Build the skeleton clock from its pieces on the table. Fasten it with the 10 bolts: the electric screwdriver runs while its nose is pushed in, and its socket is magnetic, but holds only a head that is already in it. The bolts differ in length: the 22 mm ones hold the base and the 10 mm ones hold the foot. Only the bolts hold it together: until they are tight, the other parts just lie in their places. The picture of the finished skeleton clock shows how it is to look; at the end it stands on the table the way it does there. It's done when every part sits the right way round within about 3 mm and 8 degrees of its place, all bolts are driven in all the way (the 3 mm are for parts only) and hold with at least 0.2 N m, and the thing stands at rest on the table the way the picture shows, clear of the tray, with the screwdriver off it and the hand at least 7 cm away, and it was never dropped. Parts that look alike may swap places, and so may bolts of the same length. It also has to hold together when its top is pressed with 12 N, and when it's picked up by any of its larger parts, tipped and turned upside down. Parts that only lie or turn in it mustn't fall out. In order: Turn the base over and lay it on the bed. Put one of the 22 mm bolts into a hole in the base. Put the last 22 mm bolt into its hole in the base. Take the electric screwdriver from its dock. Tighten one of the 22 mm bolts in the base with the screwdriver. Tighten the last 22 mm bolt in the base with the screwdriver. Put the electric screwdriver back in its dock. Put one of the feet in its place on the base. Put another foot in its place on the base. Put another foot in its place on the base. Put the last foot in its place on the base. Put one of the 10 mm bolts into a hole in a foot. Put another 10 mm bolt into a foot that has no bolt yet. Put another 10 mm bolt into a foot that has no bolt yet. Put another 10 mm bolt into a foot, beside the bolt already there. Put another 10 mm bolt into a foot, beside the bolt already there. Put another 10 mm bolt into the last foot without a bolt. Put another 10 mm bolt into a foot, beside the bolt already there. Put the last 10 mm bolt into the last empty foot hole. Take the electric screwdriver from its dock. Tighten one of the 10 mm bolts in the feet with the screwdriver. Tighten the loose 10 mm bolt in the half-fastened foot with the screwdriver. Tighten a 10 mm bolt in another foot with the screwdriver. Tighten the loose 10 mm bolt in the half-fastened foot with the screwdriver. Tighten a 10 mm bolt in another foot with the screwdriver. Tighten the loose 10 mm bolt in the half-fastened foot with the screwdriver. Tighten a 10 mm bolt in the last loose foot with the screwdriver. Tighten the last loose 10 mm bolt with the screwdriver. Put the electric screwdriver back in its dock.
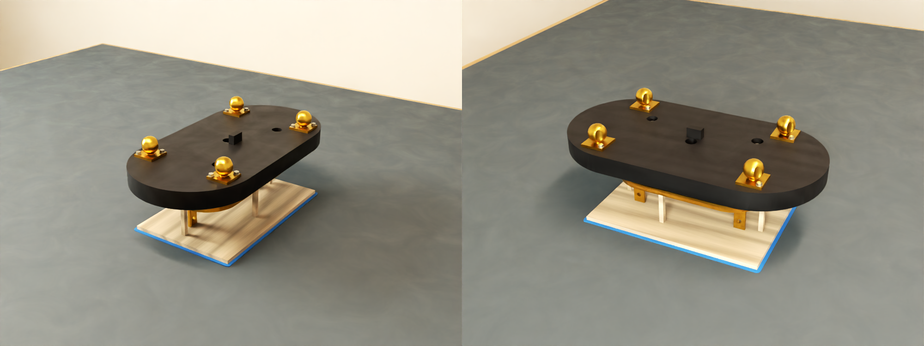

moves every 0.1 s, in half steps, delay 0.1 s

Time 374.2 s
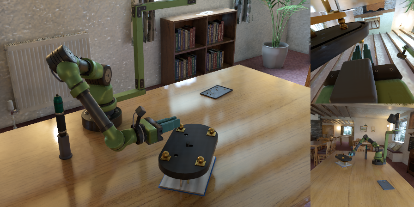C524 R518644532588497548452503588012e424589532

R543458531497490505500
R557454542495486507500
R567454550494486509500
R570460558494486511500
